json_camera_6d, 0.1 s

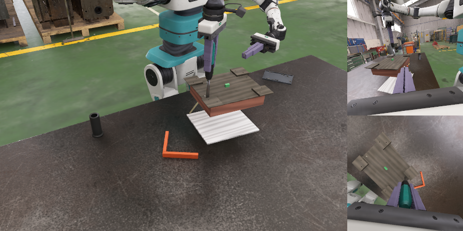R 124 -172 1054, 0 81 59, -47 52 -71, 27. L 320 -269 1357, -73 50 -45, -67 -44 60, 2. Base. Camera 802, 0 -81 -59
{"right": {"position": [0.124, -0.172, 1.054], "rotation": [0.881, 0.279, -0.382, -0.473, 0.522, -0.710], "gripper": 0.027}, "left": {"position": [0.320, -0.269, 1.357], "rotation": [-0.102, -0.743, -0.661, -0.671, -0.440, 0.597], "gripper": 0.002}, "base": [0.000, 0.000, 0.000]}

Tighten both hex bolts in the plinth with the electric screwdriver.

{"right": {"position": [0.124, -0.173, 1.053], "rotation": [0.881, 0.279, -0.382, -0.473, 0.521, -0.710], "gripper": 0.000}, "left": {"position": [0.320, -0.269, 1.357], "rotation": [-0.102, -0.743, -0.661, -0.671, -0.439, 0.598], "gripper": 0.000}, "base": [0.000, 0.000, 0.000]}
